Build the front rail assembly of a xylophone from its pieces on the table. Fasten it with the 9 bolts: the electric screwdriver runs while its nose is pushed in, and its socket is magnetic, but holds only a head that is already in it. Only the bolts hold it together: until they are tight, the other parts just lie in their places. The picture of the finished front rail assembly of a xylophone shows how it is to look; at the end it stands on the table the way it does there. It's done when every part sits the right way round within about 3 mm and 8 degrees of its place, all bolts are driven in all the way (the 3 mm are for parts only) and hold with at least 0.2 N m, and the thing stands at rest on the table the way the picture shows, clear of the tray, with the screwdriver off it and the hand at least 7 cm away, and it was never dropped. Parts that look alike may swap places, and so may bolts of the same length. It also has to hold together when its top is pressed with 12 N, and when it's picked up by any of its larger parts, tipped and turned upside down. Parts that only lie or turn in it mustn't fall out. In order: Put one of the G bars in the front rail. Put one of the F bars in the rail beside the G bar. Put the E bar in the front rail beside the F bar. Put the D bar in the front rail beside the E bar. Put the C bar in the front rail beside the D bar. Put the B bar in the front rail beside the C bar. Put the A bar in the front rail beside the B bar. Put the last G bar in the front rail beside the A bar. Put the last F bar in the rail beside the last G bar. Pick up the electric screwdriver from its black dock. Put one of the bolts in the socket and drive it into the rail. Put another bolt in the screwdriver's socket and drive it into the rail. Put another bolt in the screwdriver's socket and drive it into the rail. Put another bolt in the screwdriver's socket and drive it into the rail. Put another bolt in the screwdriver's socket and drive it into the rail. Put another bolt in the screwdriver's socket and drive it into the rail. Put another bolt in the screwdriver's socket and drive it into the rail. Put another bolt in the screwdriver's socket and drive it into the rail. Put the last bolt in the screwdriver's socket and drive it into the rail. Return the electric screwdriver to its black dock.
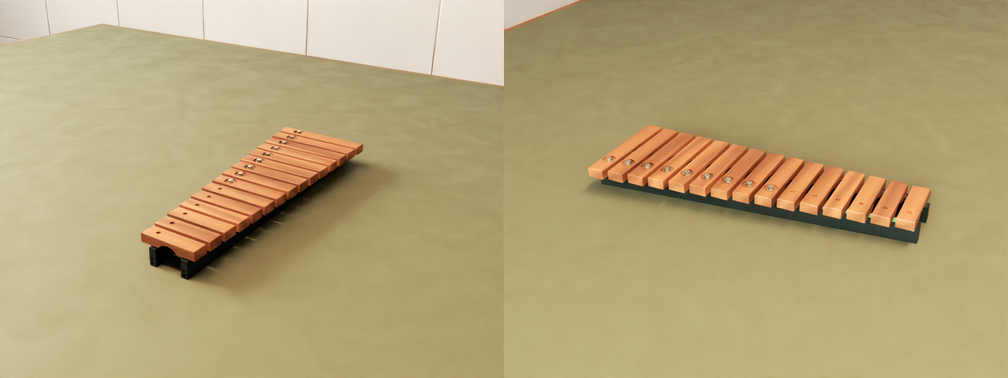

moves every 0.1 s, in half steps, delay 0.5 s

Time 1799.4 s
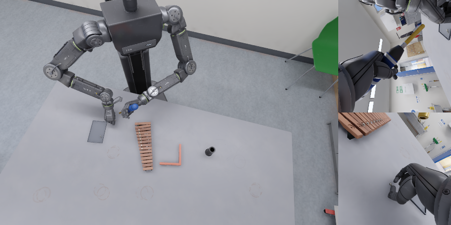C567 R423782351500600501507501400004t515528590i515552592m505537562r492534555l482533550e356706396 L455727336479520404592538488000t514452601i518440604m504466603r490451602l477452591e541726425

Rt500504499i500497499m500500499r500500499l500500499
Rt501506497i501494497m500500497r500500497l500500498
Rt501507497i501493497l501500498 Lt498488494
Rm500500497l501500498
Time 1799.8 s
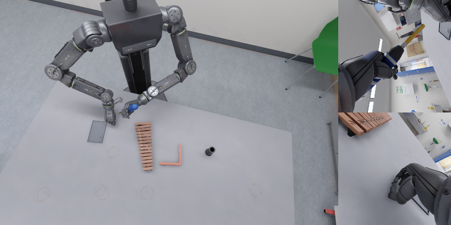C567 R423783351500600500506500400003t515528590i515552591m505537562r492534555l482533550e357707397 L455727336479520404592538488000t514452601i518440604m504466603r490451602l477452590e541726425

Rt500504499i500497500m500500497r500500498l501500498
Ri500497500r500500498l500500498
Ri500496499m500500497r500500498l500500498
Rr500500498l500500498 Lm500505497
Rt500502500i500497499m500500498r500500498 Ll501500500
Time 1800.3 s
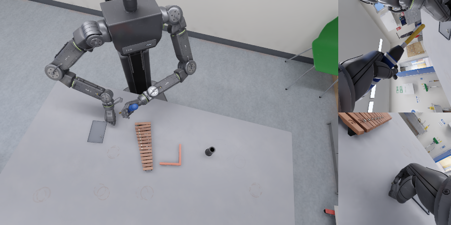C567 R423784351500600501506501400000t515533588i516547589m505537560r492534553l482533549e357707397 L455727336479520404592538488000t514452601i518440604m504466603r490451602l477452590e541726425

Rt500501501i500498500m500500498r500501498l500500498
Rt500500501i500499500l500501499 Lm500504498
R500500502t500499501i500500501m500500501r499502500l500501500
Rm500500502r499501502l500500501
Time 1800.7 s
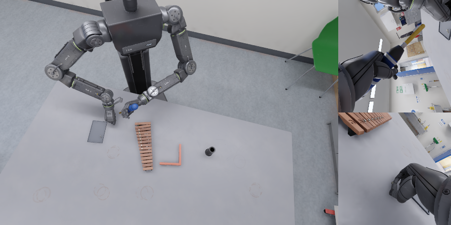C567 R423784351500600501506501400000t515534588i516546590m506537556r492533551l482533546e357707397 L455727336479520404592538488000t514452601i518440604m504466603r490451602l477452590e541726425

Rt500499501i500501501m500500504r500500503l500500502
Rt500499501r500499503l500499503
Rm500500503r500499503
Ri500502501m500500503
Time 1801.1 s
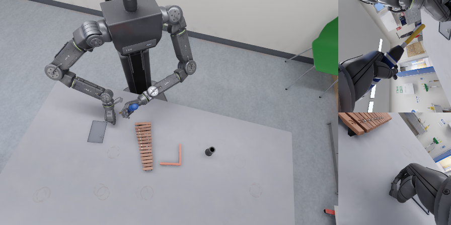C567 R423783351500600501507501400000t515534589i516546590m506537554r492534549l482534544e357707397 L455727336479520404592538488000t514452601i518440604m504467603r490451602l478452590e541726425

Rr500500502l500500501 Ll499500500
Rt500501499i500501500 Lt499488494
Rt500502499i500499500m500500499r500501499l500500499
Rt500503499i500498500m500500497r500500498 Ll500501500
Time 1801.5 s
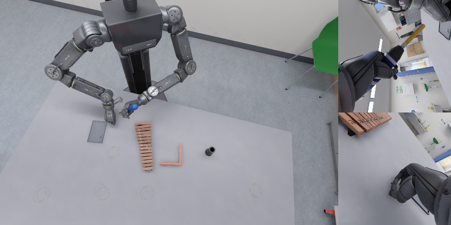C567 R423783351500600501506501400000t515533590i516545590m506537558r492534552l482533547e357707397 L455727336479520404592538488000t514452601i518440604m504467603r490451602l478452590e541726425

Ri500498500l501501498
Rm500500497r500500498l501501498
Rm500500498r500500498
Ri500498499m500500498
Rr500501498l500500499
